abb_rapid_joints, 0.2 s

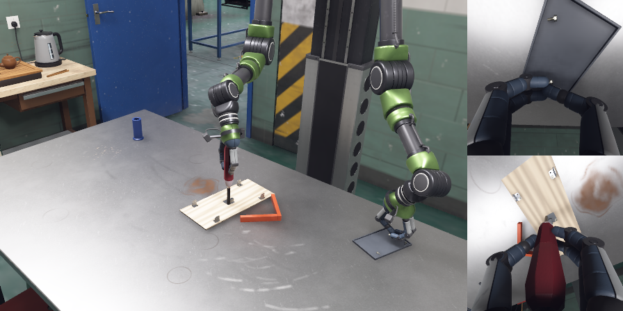R joints -20 4 83 29 -57 130, 493 -20 155, 1 -1 -100, -50 -87 0, 19, tips 0 -18 145, 12 18 146, -12 17 145. L joints 53 12 49 18 -97 32, 293 463 26, -9 0 -100, -5 -100 1, 0, tips 0 5 128, 12 -4 130, -12 -3 130. Torso joints 827. Base. Camera 1408 800 836, -67 -59 -46, -67 75 2
T_ROB_R: MoveAbsJ [-20.5,3.7,82.8,28.7,-57.2,130.5], vmax, fine, tool0;
T_ROB_R: g_MoveTo 18.7;
T_ROB_R: Set_thumb [0.0,-18.1,144.6];
T_ROB_R: Set_index [11.5,18.3,145.9];
T_ROB_R: Set_middle [-11.5,17.0,145.2];
T_ROB_L: MoveAbsJ [53.1,11.7,48.8,17.8,-97.3,32.2], vmax, fine, tool0;
T_ROB_L: g_MoveTo 0.0;
T_ROB_L: Set_thumb [0.0,4.8,127.7];
T_ROB_L: Set_index [11.5,-3.7,130.0];
T_ROB_L: Set_middle [-11.5,-3.0,129.9];
Set_torso [826.7];
Set_base [0.0,0.0,0.0];

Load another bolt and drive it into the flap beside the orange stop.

T_ROB_R: MoveAbsJ [-20.4,3.7,81.8,29.1,-56.5,129.9], vmax, fine, tool0;
T_ROB_R: g_MoveTo 3.9;
T_ROB_R: Set_thumb [0.0,0.3,137.3];
T_ROB_R: Set_index [11.5,1.2,139.8];
T_ROB_R: Set_middle [-11.5,1.6,138.6];
T_ROB_L: MoveAbsJ [53.1,11.7,48.9,17.8,-97.3,32.3], vmax, fine, tool0;
T_ROB_L: Set_thumb [0.0,2.8,126.3];
T_ROB_L: Set_index [11.5,-1.2,128.9];
T_ROB_L: Set_middle [-11.5,-1.1,128.6];
Set_base [-0.1,-0.2,0.0];
